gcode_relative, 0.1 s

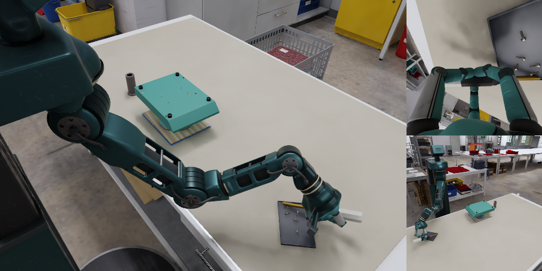R 558 -377 56, 43 -19 -88, 11 98 -15, 15, tips 0 -7 143, 7 4 144, -28 16 153. Base. Camera -33 -556 813, 46 59 -67, 79 -61 1

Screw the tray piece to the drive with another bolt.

G91 G1 X-0.6 Y0.4 Z0.1 A0.0 B0.0 C0.0 S0.1
